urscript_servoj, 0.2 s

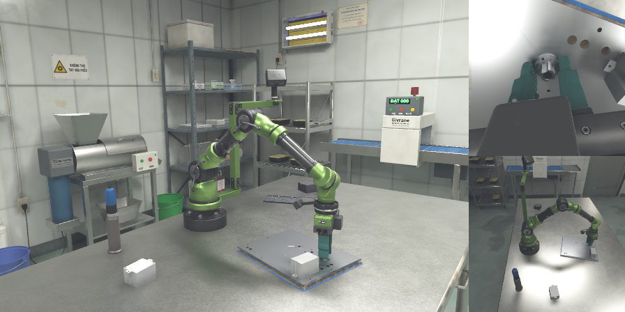R joints 2 46 3 80 -20 64 -31, 509 -7 797, 1 0 -100, 26 -97 1, 27. Camera 948 -901 1259, -65 74 -18, 75 66 -2
servoj([0.0402, 0.7952, 0.0454, 1.4008, -0.3458, 1.1096, -0.5433])
rq_move(182)

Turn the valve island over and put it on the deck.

servoj([0.0430, 0.7604, 0.0588, 1.4148, -0.3522, 1.1344, -0.5797])
rq_move(73)
